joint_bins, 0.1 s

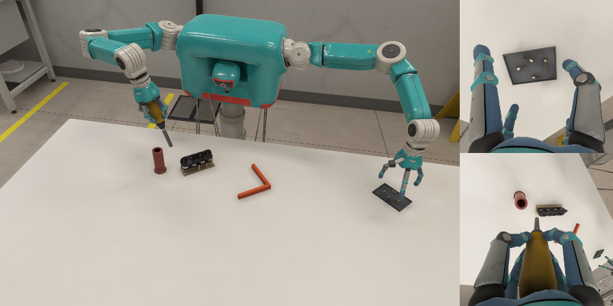R joints 90 53 -65 94 109 -88 -28, 467 -139 1022, -7 24 -97, 1 97 24, 28, tips 0 -19 123, 21 0 122, 0 22 122, -21 0 122. L joints 33 101 -61 75 -69 64 -111, 327 703 839, 0 1 -100, -3 -100 -1, 102, tips 0 60 125, 87 0 116, 0 -56 126, -89 0 114. Torso joints 396. Base. Camera 1302 339 1649, -74 -20 -64, -27 96 2

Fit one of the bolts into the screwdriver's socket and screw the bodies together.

121 127 133 124 134 135 122 27 128 128 128 128 128 128 128 128 128 128 128 128 130 126 128 126 127 130 142 192 128 127 128 127 128 129 128 129 128 130 128 129 128 128 128 128
